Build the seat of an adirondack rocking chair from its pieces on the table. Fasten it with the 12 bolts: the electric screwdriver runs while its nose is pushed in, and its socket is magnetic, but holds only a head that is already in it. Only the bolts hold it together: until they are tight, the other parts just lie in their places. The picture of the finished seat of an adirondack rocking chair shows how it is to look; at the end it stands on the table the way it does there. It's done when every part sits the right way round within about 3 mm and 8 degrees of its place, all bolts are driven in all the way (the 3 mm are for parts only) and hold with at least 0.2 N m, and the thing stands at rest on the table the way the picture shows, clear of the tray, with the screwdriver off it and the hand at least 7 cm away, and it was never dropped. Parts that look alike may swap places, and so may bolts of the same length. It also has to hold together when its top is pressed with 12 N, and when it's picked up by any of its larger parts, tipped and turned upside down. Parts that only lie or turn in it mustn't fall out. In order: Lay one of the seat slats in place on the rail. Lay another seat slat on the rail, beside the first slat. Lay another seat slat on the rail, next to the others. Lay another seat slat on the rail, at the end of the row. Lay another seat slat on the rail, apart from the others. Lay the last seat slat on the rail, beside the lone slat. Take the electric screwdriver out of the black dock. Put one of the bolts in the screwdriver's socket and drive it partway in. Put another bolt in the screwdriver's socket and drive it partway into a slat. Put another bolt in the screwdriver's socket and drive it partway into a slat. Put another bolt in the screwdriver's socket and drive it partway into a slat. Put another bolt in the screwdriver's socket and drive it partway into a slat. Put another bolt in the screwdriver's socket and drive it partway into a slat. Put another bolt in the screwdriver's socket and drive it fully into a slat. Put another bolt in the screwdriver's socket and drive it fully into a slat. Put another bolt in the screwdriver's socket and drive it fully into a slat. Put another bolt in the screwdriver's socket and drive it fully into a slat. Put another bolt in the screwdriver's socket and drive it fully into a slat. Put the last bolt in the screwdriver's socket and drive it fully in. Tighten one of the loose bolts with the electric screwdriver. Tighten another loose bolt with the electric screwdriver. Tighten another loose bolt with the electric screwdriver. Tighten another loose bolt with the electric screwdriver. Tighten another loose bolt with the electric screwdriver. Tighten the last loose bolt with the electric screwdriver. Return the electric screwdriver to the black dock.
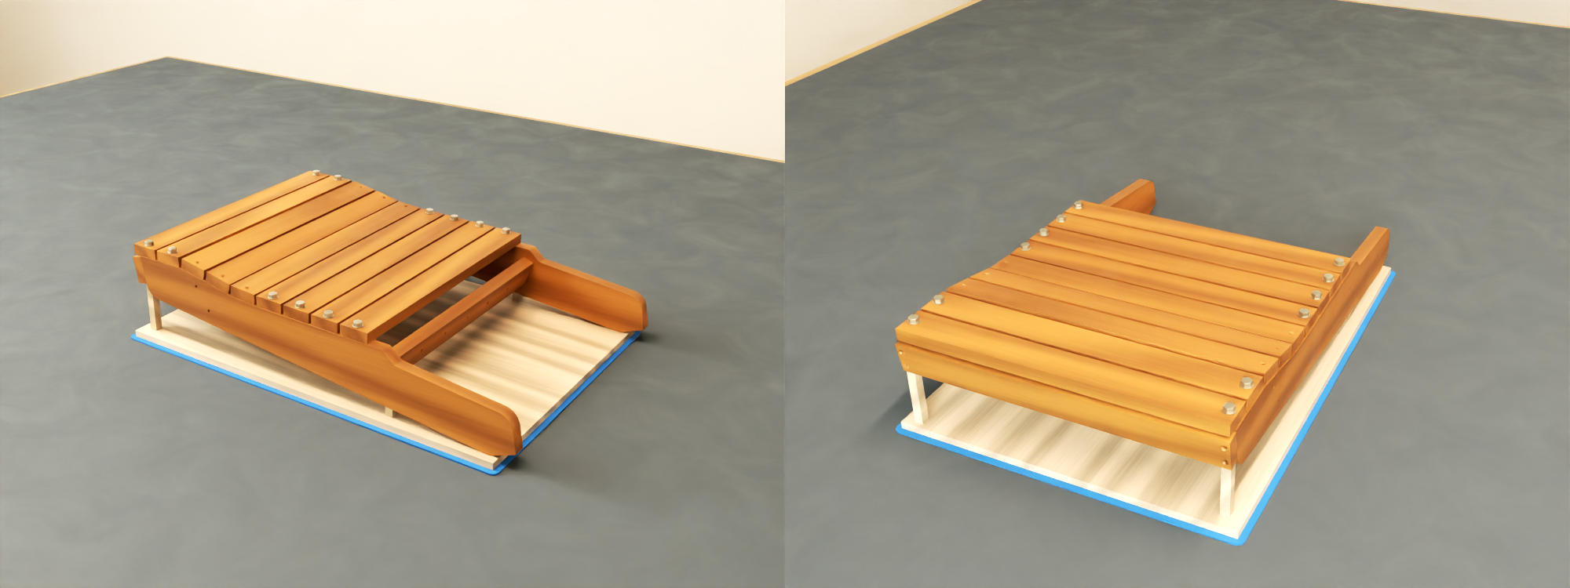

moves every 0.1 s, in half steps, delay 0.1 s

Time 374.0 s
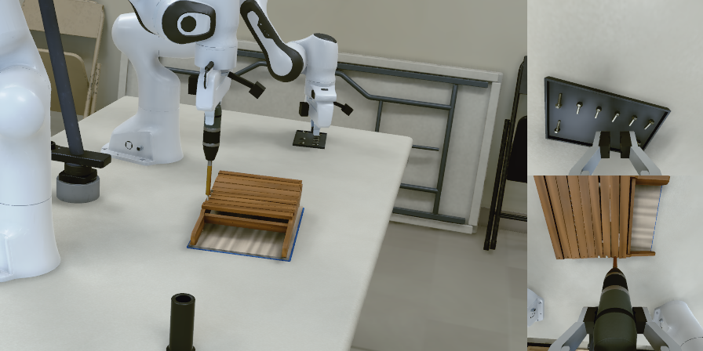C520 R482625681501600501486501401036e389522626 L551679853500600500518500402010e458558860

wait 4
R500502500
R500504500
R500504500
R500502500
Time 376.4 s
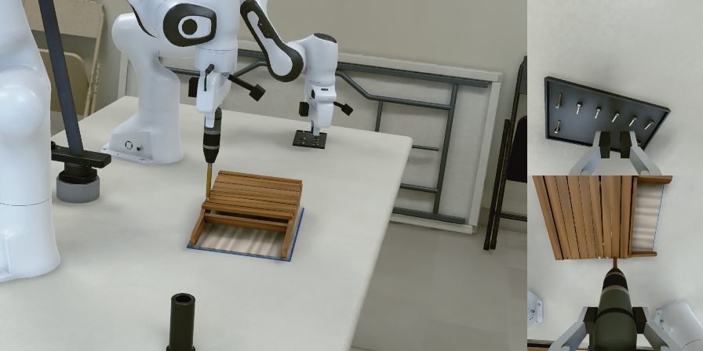C520 R482627681501600500486500401036e391521627 L551679853500600500518500402010e458558860

R500498498
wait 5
R500500500
R500502500
R500506500
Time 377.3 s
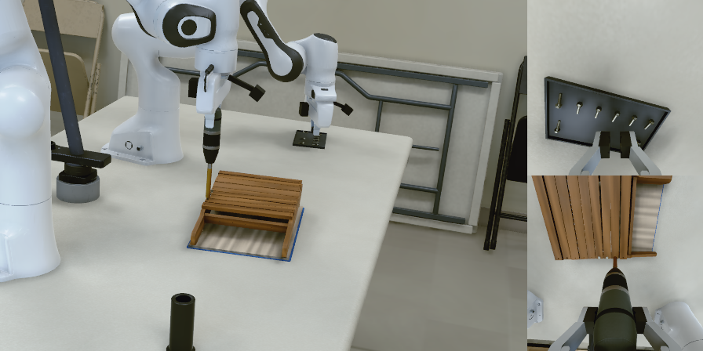C520 R482627681501600501486501401036e390521626 L551679853500600500518500402010e458558860

R498508500
R498510498
hold
hold
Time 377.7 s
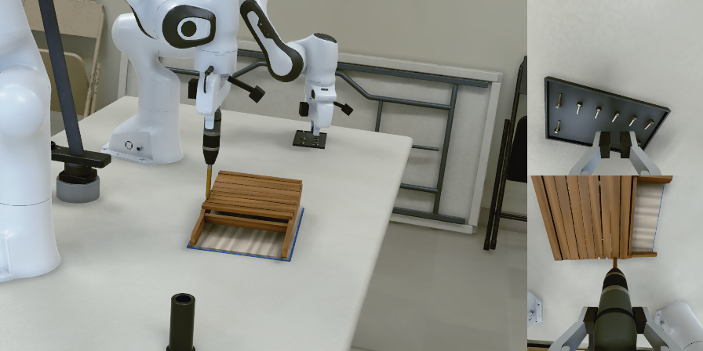C520 R482627681501600501486501401036e391521627 L551679853500600500518500402010e458558860

hold
hold
hold
hold
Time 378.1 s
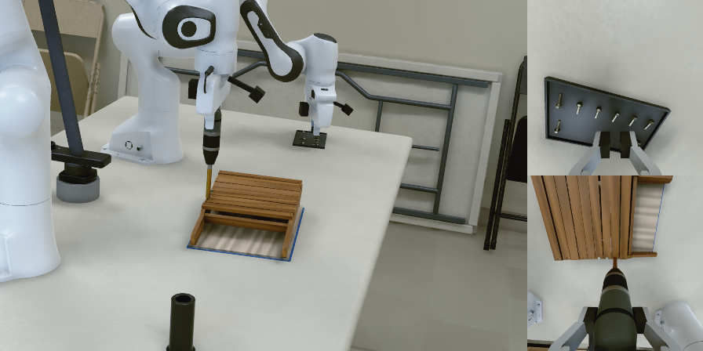C520 R482627681501600501486501401036e391521627 L551679853500600500518500402010e458558860

hold
hold
hold
hold
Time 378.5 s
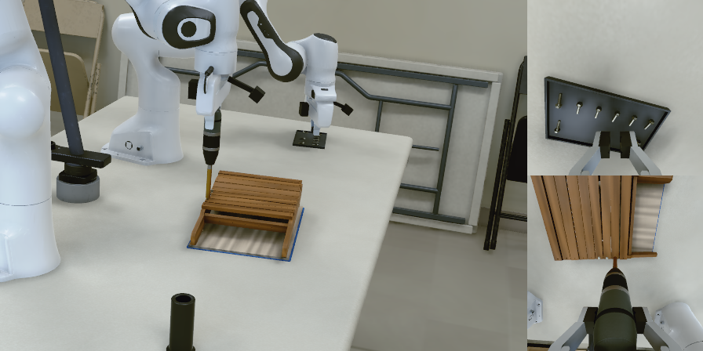C520 R482627681501600501486501401036e391521627 L551679853500600500518500402010e458558860

hold
hold
hold
hold
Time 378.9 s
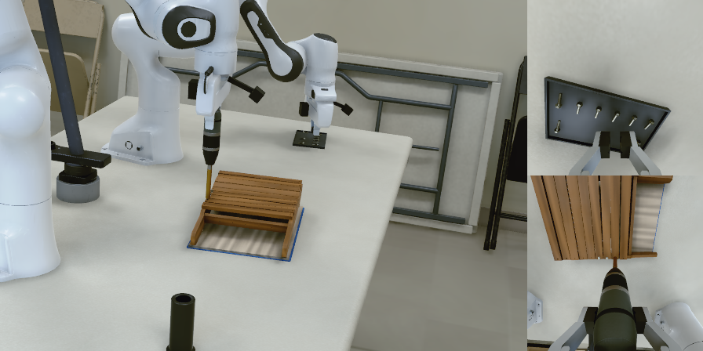C520 R482628681501600501486501401036e391521627 L551679853500600500518500402010e458558860

hold
hold
hold
hold
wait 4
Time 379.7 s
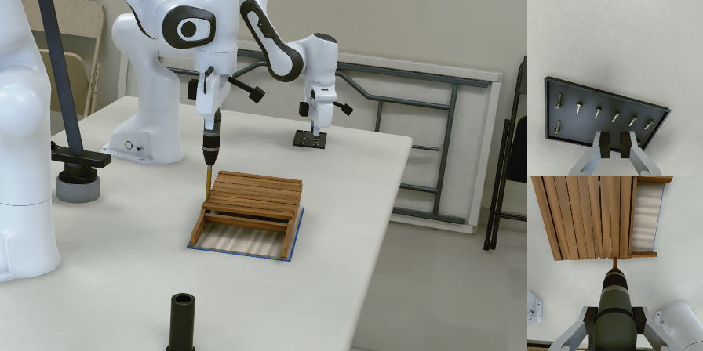C520 R482628681501600501486501401036e391521627 L551679853500600500518500402010e458558860

hold
hold
hold
hold
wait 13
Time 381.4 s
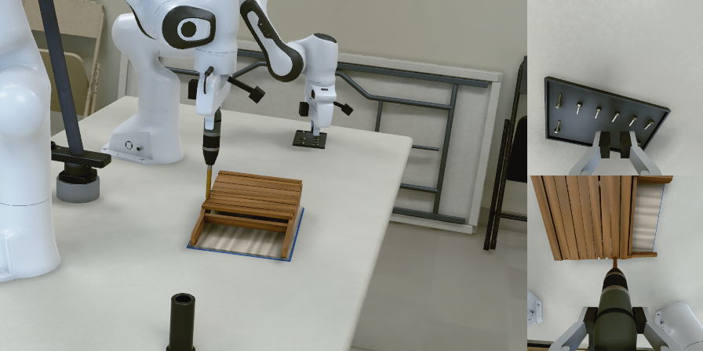C520 R482628681501600501486501401036e391521627 L551679853500600500518500402010e458558860

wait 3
L500502500e521478479
Le542458454
Le549452443
L498498500e545458444
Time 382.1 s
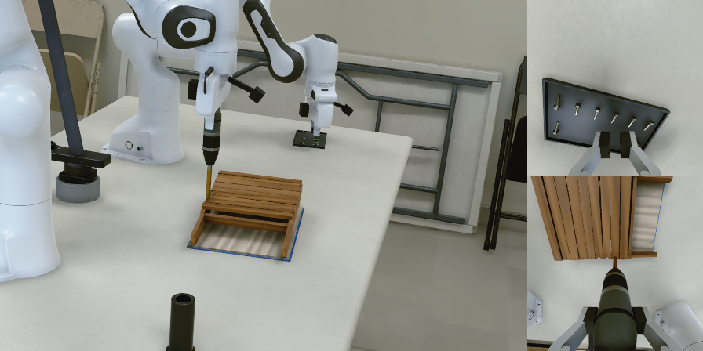C520 R482628681501600501486501401036e391521626 L551680853500600500518500402010e463553855

L502498498e543464444
Le541470444
Le539476446
Le535480448
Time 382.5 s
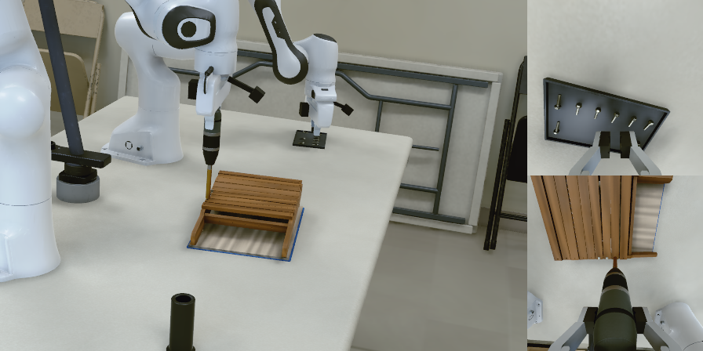C520 R482627681501600501486501401036e391521627 L551680853500600500518500402010e472546843

Le533482450
Le531486450
Le524490461
L500498500
